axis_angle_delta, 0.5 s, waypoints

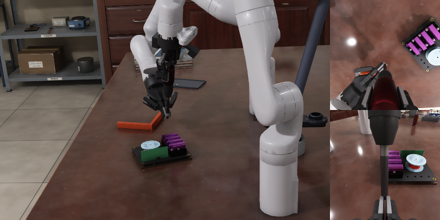R 395 -153 838, -32 79 -53, 93 38 0, 2. L 366 -83 1004, 12 -29 -95, 38 90 -23, 37. Camera 175 1571 1524, 12 -92 -36, -99 -10 -7

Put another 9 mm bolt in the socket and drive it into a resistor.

right position: 0.0 -0.2 -0.4; rotation: 0.05 1.00 0.06 1.0; gripper: 0.0
left position: 0.0 0.0 -0.3; rotation: -0.33 -0.84 0.43 0.1; gripper: 0.0
